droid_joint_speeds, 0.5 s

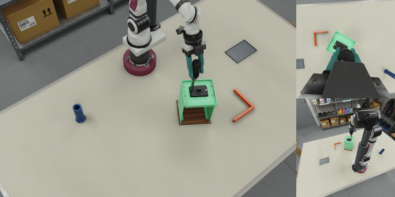R joints -2 -2 105 -23 66 -5, 383 -5 1089, 35 -6 -94, -17 -99 0, 35. Camera 899 -643 2135, -43 33 -84, 61 79 0

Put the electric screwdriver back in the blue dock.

[-0.11, 0.07, -0.13, -0.18, 0.16, 0.07, 0.99]
